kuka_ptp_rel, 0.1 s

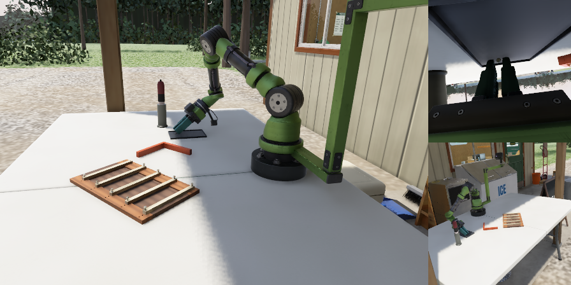R joints 50 55 -37 98 -63 -93 66, 265 -408 21, 76 12 -64, -15 99 0, 12. Camera 393 787 382, -22 -92 -33, -97 22 2

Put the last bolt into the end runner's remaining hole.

GRIP(0.2)
